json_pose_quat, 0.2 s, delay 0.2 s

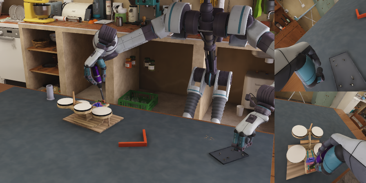R 645 -428 971, -10 20 -98, 69 -69 -21, 25, tips 22 35 153, 33 81 155, 8 80 153. L 781 362 830, 0 0 -100, -91 42 0, 0, tips 24 -44 134, 27 -72 136, 9 -54 93. Base. Camera 2017 472 1547, -84 -41 -37, -44 90 0
{"right": {"position": [0.645, -0.428, 0.971], "rotation": [0.111, -0.919, -0.378, 0.008], "gripper": 0.025, "thumb": [0.022, 0.035, 0.153], "index": [0.033, 0.081, 0.155], "middle": [0.008, 0.080, 0.153]}, "left": {"position": [0.781, 0.362, 0.830], "rotation": [0.000, 0.536, -0.844, 0.001], "gripper": 0.000, "thumb": [0.024, -0.044, 0.134], "index": [0.027, -0.072, 0.136], "middle": [0.009, -0.054, 0.093]}, "base": [0.000, 0.000, 0.000]}

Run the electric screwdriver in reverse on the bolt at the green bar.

{"right": {"position": [0.644, -0.425, 0.961], "gripper": 0.010, "thumb": [0.023, 0.059, 0.146], "index": [0.032, 0.068, 0.151], "middle": [0.009, 0.069, 0.149]}}
